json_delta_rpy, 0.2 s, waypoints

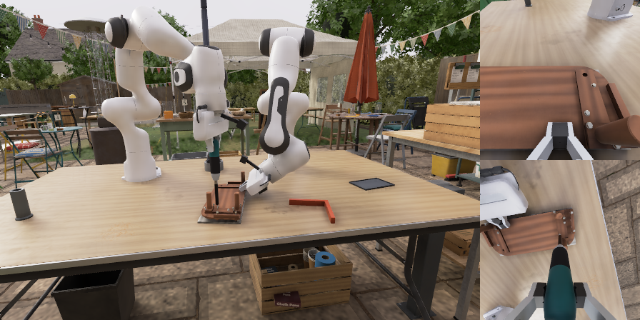R 543 -13 233, 0 1 -100, 92 -40 0, 31. L 395 94 34, -21 -83 -52, -97 24 -1, 0. Camera 1301 -38 380, -96 13 -25, 14 99 -3

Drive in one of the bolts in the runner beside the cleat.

{"right": {"position": {"x": 0.6, "y": 0.8, "z": -2.0}, "grip": 0.27}, "left": {"position": {"x": -1.8, "y": 0.1, "z": -5.9}, "rotation": {"roll": 0.4, "pitch": 0.2, "yaw": 0.0}}}
